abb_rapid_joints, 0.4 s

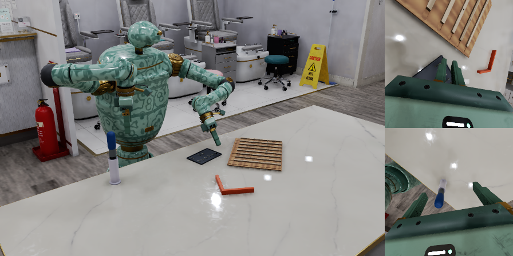R joints 148 64 -122 106 -108 115 -51, 465 -361 281, -1 0 -100, 76 -65 0, 110. L joints 76 40 -88 122 57 -95 167, 521 120 59, 60 -8 -79, 61 -60 52, 13. Torso joints 239. Base. Camera 1573 -1184 816, -63 68 -38, 73 68 0
T_ROB_R: MoveAbsJ [147.6,63.9,-122.5,105.7,-108.1,115.4,-51.4], vmax, fine, tool0;
T_ROB_R: g_MoveTo 109.8;
T_ROB_L: MoveAbsJ [76.3,39.6,-87.8,121.9,57.2,-95.1,166.6], vmax, fine, tool0;
T_ROB_L: g_MoveTo 13.1;
Set_torso [238.9];
Set_base [0.0,0.0,0.0];

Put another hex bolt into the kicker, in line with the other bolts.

T_ROB_R: MoveAbsJ [147.8,63.9,-122.5,105.9,-108.2,115.5,-51.4], vmax, fine, tool0;
T_ROB_L: MoveAbsJ [76.9,19.8,-92.4,118.9,67.9,-123.4,162.5], vmax, fine, tool0;
